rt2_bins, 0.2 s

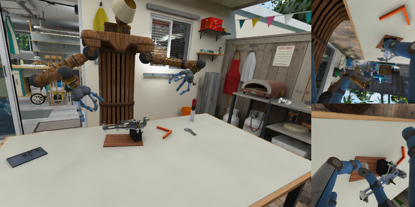R 463 -236 184, 0 53 -85, 62 66 42, 20, tips 0 -19 179, 116 0 177, 0 20 179, -116 0 177. L 434 401 334, -11 -70 -71, 66 49 -58, 114, tips 0 73 179, 140 0 163, 0 -61 179, -146 0 157. Base. Camera 1549 -221 540, -89 36 -27, 36 93 7

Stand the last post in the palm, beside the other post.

0 129 160 145 155 145 110 248 128 128 128 128 128 128 128 128 128 128 128 128 135 98 131 98 153 150 132 128 122 128 128 128 128 128 134 128 128 128 128 128 128 128
